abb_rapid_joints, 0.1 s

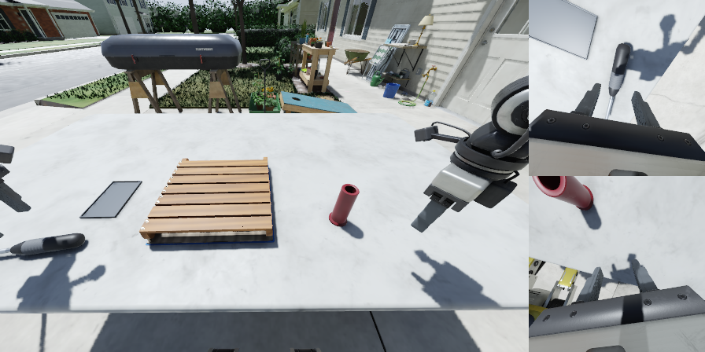R joints 128 76 -119 125 -78 91 15, 337 -311 127, 0 0 -100, 53 -85 0, 52. L joints 28 98 -25 100 -83 91 -73, 340 507 113, 0 0 -100, -98 -19 0, 56. Torso joints 282. Base. Head 0 40. Camera 125 0 405, 77 0 -64, 0 -100 0
T_ROB_R: MoveAbsJ [128.1,76.1,-119.3,124.9,-78.0,91.5,14.9], vmax, fine, tool0;
T_ROB_R: g_MoveTo 51.6;
T_ROB_L: MoveAbsJ [27.6,97.7,-25.2,99.5,-83.1,91.2,-73.2], vmax, fine, tool0;
T_ROB_L: g_MoveTo 55.6;
Set_torso [282.3];
Set_base [0.0,0.0,0.0];
Set_head [0.1,39.9];

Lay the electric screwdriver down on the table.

Stop;
